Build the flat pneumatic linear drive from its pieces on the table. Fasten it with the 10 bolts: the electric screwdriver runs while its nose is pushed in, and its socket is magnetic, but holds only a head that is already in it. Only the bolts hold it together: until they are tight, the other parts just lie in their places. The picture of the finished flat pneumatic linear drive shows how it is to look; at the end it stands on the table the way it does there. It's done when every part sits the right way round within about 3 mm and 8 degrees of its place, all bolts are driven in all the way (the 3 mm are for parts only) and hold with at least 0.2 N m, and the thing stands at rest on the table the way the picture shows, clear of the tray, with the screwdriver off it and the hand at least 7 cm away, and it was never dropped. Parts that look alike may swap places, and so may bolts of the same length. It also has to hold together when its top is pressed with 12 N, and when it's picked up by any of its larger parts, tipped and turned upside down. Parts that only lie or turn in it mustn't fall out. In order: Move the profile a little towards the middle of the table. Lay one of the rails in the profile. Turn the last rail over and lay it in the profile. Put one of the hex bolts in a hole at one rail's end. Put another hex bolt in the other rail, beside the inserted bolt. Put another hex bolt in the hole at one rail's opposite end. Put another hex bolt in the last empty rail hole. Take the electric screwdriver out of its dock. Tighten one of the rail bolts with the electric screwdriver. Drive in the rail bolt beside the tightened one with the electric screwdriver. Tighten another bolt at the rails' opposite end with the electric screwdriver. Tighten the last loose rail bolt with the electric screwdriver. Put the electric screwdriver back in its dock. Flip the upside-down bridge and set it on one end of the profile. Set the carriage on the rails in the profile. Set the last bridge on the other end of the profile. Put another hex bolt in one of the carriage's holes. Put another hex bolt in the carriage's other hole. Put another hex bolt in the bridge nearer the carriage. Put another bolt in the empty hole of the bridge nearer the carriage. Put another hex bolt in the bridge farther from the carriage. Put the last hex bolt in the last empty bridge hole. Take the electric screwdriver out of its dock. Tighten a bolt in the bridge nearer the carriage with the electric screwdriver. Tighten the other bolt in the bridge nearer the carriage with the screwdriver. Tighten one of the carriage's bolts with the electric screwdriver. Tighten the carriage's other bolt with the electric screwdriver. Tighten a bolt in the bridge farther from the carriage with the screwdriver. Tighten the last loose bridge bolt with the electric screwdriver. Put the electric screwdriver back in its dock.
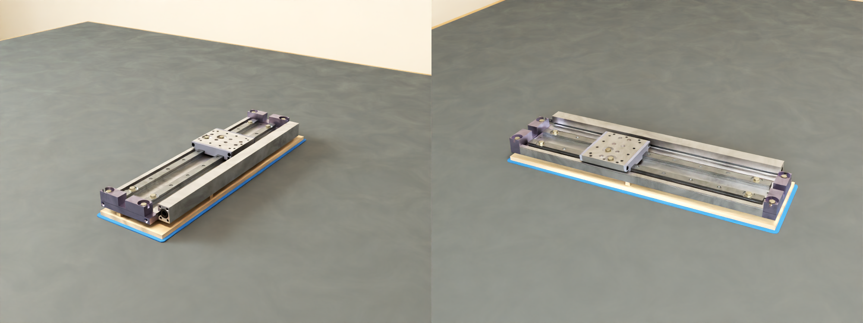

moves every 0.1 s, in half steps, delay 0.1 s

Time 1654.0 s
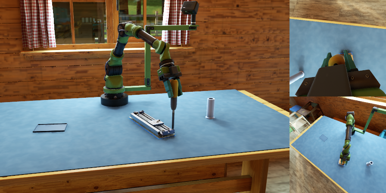C516 R534596580525587457413500450039e476529667

R500512500
R500514500
R500514500
R500516503
R500514503
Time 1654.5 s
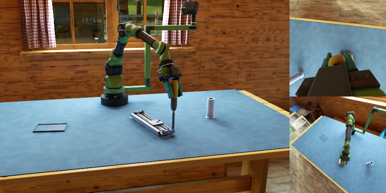C516 R534597580525586456413500450039e476530667

R500512500
hold
R501510501
hold
hold
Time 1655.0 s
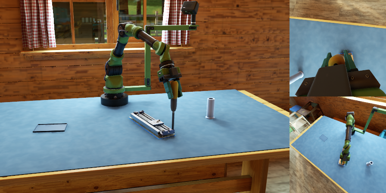C516 R534598580524587457413499450039e476530667

R500512500
hold
hold
hold
hold
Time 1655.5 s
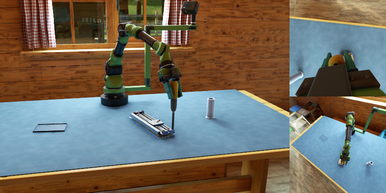C516 R534598580524587457413499450039e476530667

hold
hold
hold
hold
hold
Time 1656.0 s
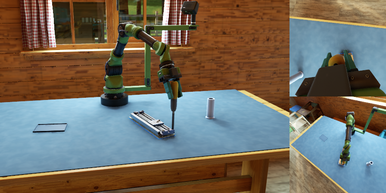C516 R534598580524587457413499450039e476530667

R500512500
hold
hold
hold
hold
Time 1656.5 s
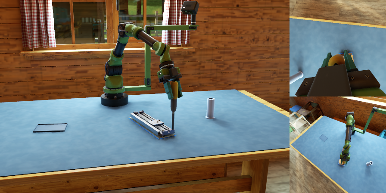C516 R534598580524587457413500450039e476530667

R500512500
hold
R501512501
hold
hold
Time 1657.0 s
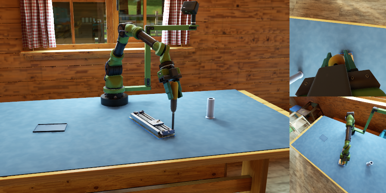C516 R534599580524587457413499450039e476530667

hold
hold
R500512500
hold
hold
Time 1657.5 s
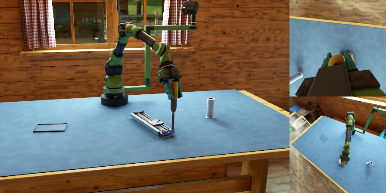C516 R534599580524587457413499450039e476530667

hold
hold
hold
hold
hold
